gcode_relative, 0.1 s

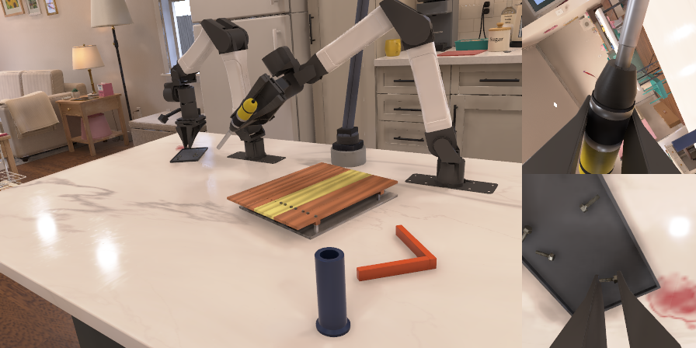R 103 -569 29, 0 0 -100, 23 -97 0, 16. L 324 -118 193, 98 -6 -17, -9 64 -76, 31. Camera 1110 585 411, -73 -60 -32, -61 79 -10

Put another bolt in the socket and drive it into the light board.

T1 G91 G1 X1.7 Y0.8 Z2.2 A-0.3 B0.1 C5.6 S14.6
T2 G91 G1 X0.0 Y0.0 Z0.0 A0.0 B0.0 C0.0 S26.5
